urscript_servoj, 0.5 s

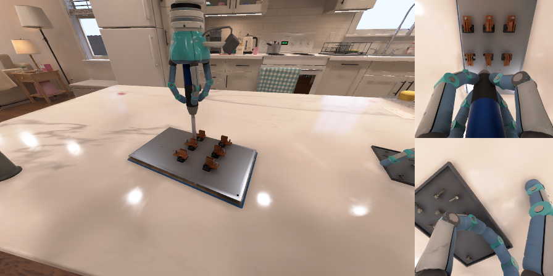R joints 27 67 -30 86 70 -84 -149, 434 -505 10, 0 0 -100, -96 26 0, 0, tips 0 -5 110, 75 0 122, 0 6 110, -85 0 116. L joints 86 32 -73 83 -91 89 -87, 490 71 158, 0 0 -100, -91 -41 0, 23, tips 0 19 122, 18 0 121, 0 -18 121, -19 0 121. Torso joints 412. Base. Camera 165 7 263, 83 7 -56, 8 -100 0
servoj([0.4641, 1.1609, -0.5167, 1.5037, 1.2219, -1.4708, -2.6076]) # right
rq_move(255) # right
set_thumb([0.000, -0.005, 0.110]) # right
set_index([0.075, 0.000, 0.122]) # right
set_middle([0.000, 0.006, 0.110]) # right
set_ring([-0.085, 0.000, 0.116]) # right
servoj([1.5027, 0.5506, -1.2736, 1.4565, -1.5960, 1.5466, -1.5230]) # left
rq_move(208) # left
set_thumb([0.000, 0.019, 0.122]) # left
set_index([0.018, 0.000, 0.121]) # left
set_middle([0.000, -0.018, 0.121]) # left
set_ring([-0.019, 0.000, 0.121]) # left
set_torso([0.412])
set_base([0.000, 0.000, 0.0000])

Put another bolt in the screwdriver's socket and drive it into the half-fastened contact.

servoj([0.4688, 1.1592, -0.5197, 1.5017, 1.2183, -1.4745, -2.6074]) # right
set_thumb([0.000, -0.003, 0.108]) # right
set_index([0.076, 0.000, 0.121]) # right
set_middle([0.000, -0.001, 0.105]) # right
set_ring([-0.080, 0.000, 0.119]) # right
servoj([1.4962, 0.5469, -1.2782, 1.4530, -1.6001, 1.5409, -1.5255]) # left
rq_move(238) # left
set_thumb([0.000, -0.009, 0.103]) # left
set_index([-0.020, -0.003, 0.090]) # left
set_middle([0.000, 0.022, 0.084]) # left
set_ring([0.020, -0.003, 0.089]) # left
set_base([0.000, 0.000, 0.0001])
